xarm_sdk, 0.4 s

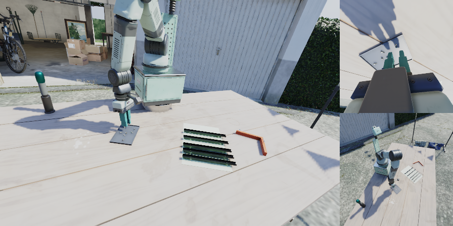R 218 -250 40, 7 7 -99, -70 71 0, 17. Camera 861 -372 451, -77 43 -47, 43 90 11
arm.set_servo_cartesian([218.4, -250.1, 40.4, 179.9, 5.9, -135.4])
arm.set_gripper_position(156)

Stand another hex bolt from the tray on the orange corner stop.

arm.set_servo_cartesian([218.4, -250.1, 34.8, 180.0, 5.9, -135.3])
